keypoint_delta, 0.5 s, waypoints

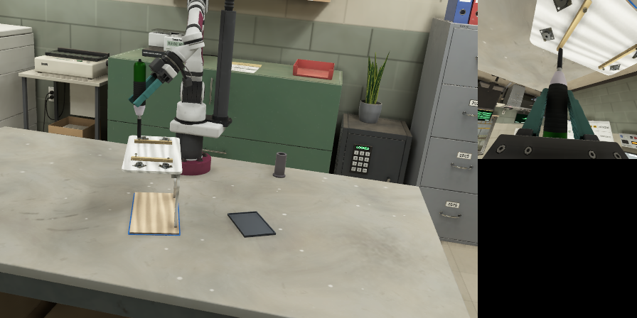R -268 349 1485, -61 71 -35, 49 0 -87, 36. Camera 669, 3 32 95, 100 -9 0

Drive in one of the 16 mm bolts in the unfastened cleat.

R499502501517500470482500532
